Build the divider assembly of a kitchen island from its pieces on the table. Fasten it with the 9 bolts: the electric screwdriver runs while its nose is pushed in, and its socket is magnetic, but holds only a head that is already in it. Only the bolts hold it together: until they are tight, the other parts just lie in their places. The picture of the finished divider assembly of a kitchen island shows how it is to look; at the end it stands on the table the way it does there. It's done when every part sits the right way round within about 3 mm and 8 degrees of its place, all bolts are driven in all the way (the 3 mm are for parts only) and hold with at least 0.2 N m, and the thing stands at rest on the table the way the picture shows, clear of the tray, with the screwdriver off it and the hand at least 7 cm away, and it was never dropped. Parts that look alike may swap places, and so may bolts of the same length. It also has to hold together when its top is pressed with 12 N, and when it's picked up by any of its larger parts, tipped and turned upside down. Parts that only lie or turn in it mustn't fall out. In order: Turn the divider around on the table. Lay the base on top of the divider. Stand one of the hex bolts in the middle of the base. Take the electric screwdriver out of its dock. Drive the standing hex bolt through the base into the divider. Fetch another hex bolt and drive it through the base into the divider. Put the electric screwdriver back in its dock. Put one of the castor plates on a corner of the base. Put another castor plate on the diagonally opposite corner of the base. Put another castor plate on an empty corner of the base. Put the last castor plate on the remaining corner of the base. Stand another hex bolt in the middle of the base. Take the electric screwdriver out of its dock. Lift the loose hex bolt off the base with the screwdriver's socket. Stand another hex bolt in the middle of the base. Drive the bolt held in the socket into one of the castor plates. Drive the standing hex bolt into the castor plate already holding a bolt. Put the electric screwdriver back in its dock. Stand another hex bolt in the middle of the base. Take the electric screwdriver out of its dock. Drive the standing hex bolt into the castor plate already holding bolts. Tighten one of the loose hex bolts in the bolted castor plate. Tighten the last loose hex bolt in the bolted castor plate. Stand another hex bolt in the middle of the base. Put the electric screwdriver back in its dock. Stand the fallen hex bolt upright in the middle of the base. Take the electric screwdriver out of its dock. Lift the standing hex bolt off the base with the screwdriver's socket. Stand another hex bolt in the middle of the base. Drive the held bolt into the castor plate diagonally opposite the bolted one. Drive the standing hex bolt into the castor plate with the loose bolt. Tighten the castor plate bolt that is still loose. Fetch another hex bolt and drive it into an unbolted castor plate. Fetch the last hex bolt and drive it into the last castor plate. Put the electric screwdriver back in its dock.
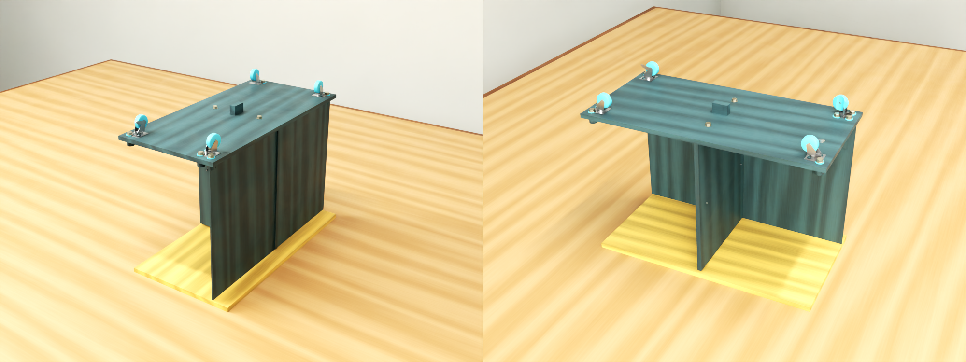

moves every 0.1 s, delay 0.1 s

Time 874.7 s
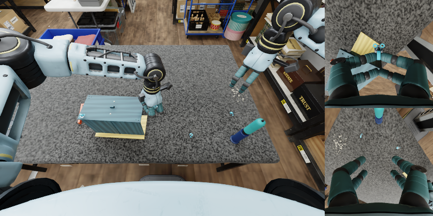C558 R570586333505600497430501429056t518464631i519536631m481536631r481464631e616548274 L483623325488599492549499413003t518509609i519490609m481494608r481506608e423542304 E500558

L448485541500545501500
L456491534500538501500
L467500526500529501500
L481511516
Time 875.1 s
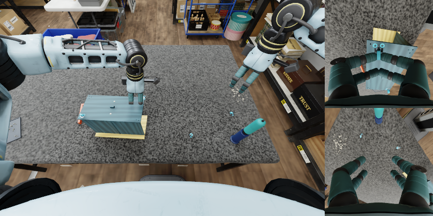C558 R571586333505600497430501429056t518464631i519536631m481536631r481464631e616548274 L468619337486599498504498400003t518509609i519490609m481494608r481506608e413540301 E500558

L491517507501509501500
L497515502
hold
L500503499500500500500
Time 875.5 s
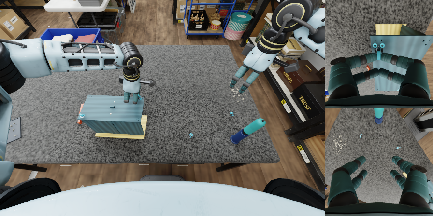C558 R571586333505600497430501429056t518464631i519536631m481536631r481464631e616548274 L465623340484599500493499400002t518509609i519490609m481494608r481506608e412542300 E500558

hold
hold
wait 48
L499502499
L500504499
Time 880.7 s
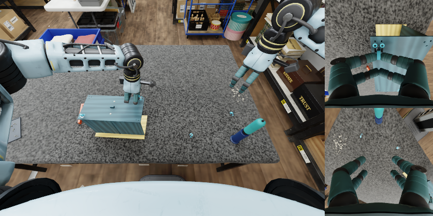C558 R571586333505600497430501429056t518464631i519536631m481536631r481464631e616548274 L465624340485599499493498400002t518509609i519490609m481494608r481506608e412542300 E500558

L500505499
L500506499501500501500
L500506499
L500506499
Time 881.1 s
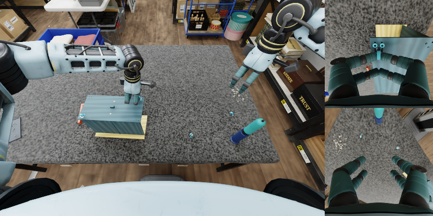C558 R571586333505600497430501429056t518464631i519536631m481536631r481464631e616548274 L465625340484599499493498400002t518509609i519490609m481494608r481506608e413543301 E500558

L500504499
hold
L499501499
hold
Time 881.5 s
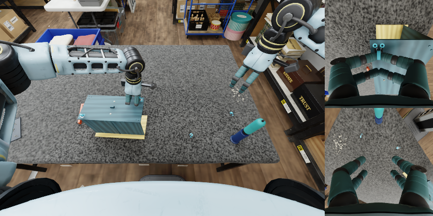C558 R570586333505600497430501429056t518464631i519536631m481536631r481464631e616548274 L465627340484599500493499400002t518509609i519490609m481494608r481506608e413544301 E500558

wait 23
Lt500496498
hold
hold
hold
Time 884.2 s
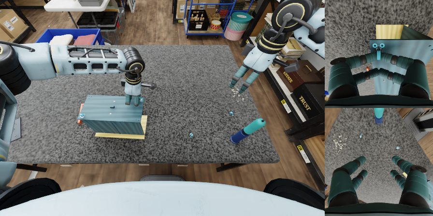C558 R571586333505600497430501429056t518464631i519536631m481536631r481464631e616548274 L465627341484599500493499400002t518509609i519490609m481494608r481506608e413544301 E500558

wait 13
L499500499500501500500
hold
L500501500
L500501500500501500500
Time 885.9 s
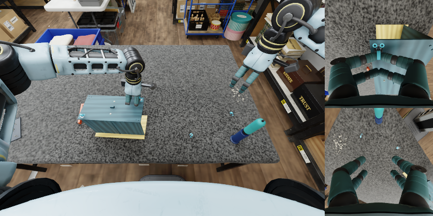C558 R571586333505600497430501429056t518464631i519536631m481536631r481464631e616548274 L465627341484599500493499400002t519509609i519490609m481494608r481506608e413544301 E500558

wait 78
Lt500496497
hold
hold
hold
hold
hold
hold
Li501506496
Li501506496
Lt500497498r500497498
Lt500499499i500503498m500501499r500499499
Lt500501500i500499500m500499500r500501500
Lt500503500i500497500m500497500r500503500
Lt500504500i500495500m500495500r500505500
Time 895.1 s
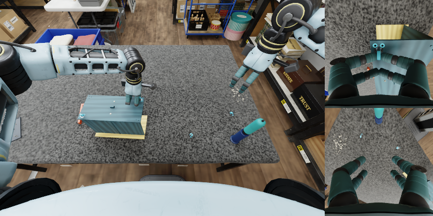C558 R570586333505600497430501429056t518464631i519536631m481536631r481464631e616548274 L465628341484599500492499400004t519510609i519489609m481493608r481507608e414544301 E500558

Lt500504500
Lm500495500r500505500
Li500499500m500496501r500504501
hold
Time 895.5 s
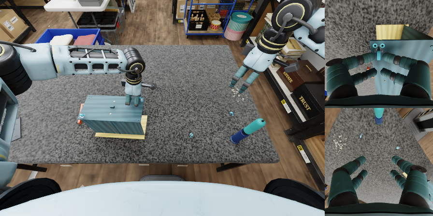C558 R570586333505600497430501429056t518464631i519536631m481536631r481464631e616548274 L465628341483599500492499400013t519514609i519485609m481488608r481512608e414544301 E500558

L499498499
L499497499
L499494499
L500490498
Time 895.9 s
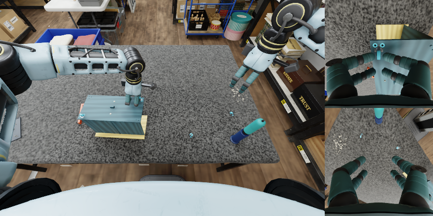C558 R571586333505600497430501429056t518464631i519536631m481536631r481464631e616548274 L465627341483599500492499400013t519514609i519485609m481486609r481514609e414544301 E500558

L499486498
L497482499
L497484499
L497490499
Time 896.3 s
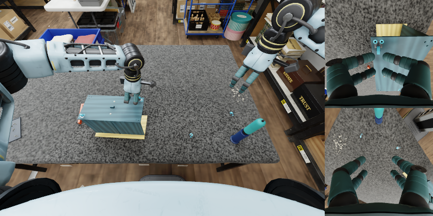C558 R570586333505600497430501429056t518464631i519536631m481536631r481464631e616548274 L465623341484599500492499400013t519514609i519485609m481486609r481514609e413542301 E500558

hold
hold
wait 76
L499496498
L499488494
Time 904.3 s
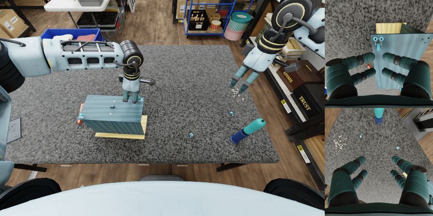C558 R571586333505600497430501429056t518464631i519536631m481536631r481464631e616548274 L465621341483599500492499400013t519514609i519485609m481486609r481514609e412541300 E500558

L499476489e495486495
L500464483
L500458480
L500461481
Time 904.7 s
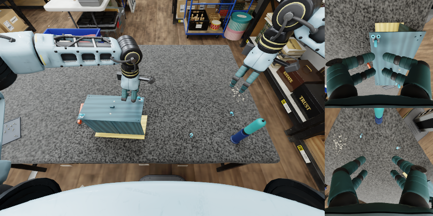C558 R571585333505600497430501429056t518464631i519536631m481536631r481464631e616548274 L465615338484599501492499400013t519514609i519485609m481486609r481514609e410537299 E500558

L499469485
L499481491
hold
hold
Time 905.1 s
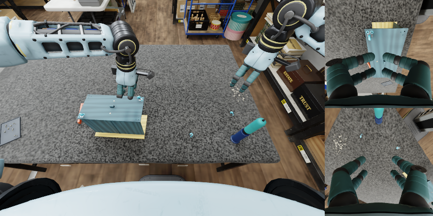C558 R571585333505600497430501429056t518464631i519536631m481536631r481464631e616548274 L465604334484599501492499400013t519514609i519485609m481486609r481514609e408532297 E500558

hold
hold
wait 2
B500496500
B501485500
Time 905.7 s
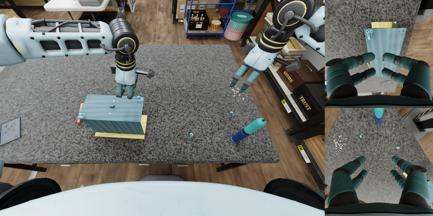C558 R571585333505600497430501429056t518464631i519536631m481536631r481464631e616548274 L465603333483599500492499400013t519514609i519485609m481486609r481514609e408532296 E500558

B502470500
B502458500
B502452500
B502451500
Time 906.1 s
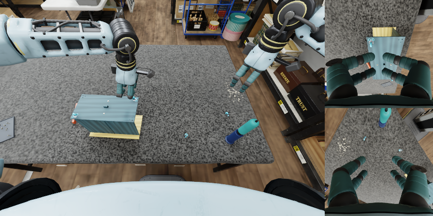C558 R572585333505600497430501429056t518464631i519536631m481536631r481464631e619548274 L466603333484599500492499400013t519514609i519485609m481486609r481514609e410532297 E500558

B502457500
B501467500
B501482500
hold
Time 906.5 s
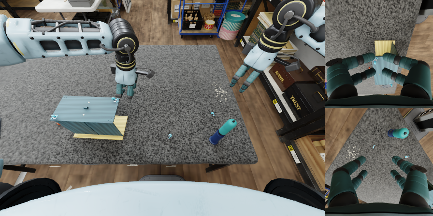C558 R570585333504600497430500429056t518464631i519536631m481536631r481464631e614548274 L464603333483599500492499400013t519514609i519485609m481486609r481514609e405532296 E500558

hold
hold
hold
hold
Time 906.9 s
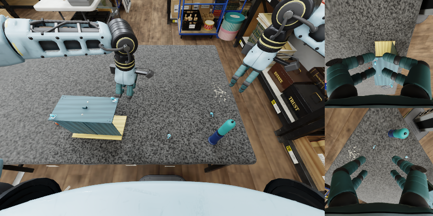C558 R570585333505600497430501429056t518464631i519536631m481536631r481464631e617548274 L465603333484599500492499400013t519514609i519485609m481486609r481514609e408532296 E500558

hold
hold
hold
hold
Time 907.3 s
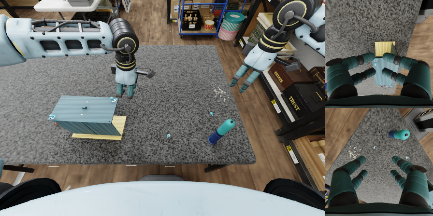C558 R570585333505600497430501429056t518464631i519536631m481536631r481464631e616548274 L465603333483599500492499400013t519514609i519485609m481486609r481514609e407532296 E500558

hold
hold
hold
hold
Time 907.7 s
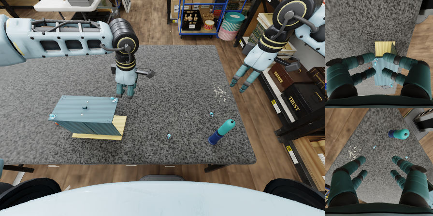C558 R571585333505600497430501429056t518464631i519536631m481536631r481464631e616548274 L465603333483599500492499400013t519514609i519485609m481486609r481514609e408532296 E500558

hold
hold
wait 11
L502500498500493500500
L506501497500484500500t500501500m500499500r500501500
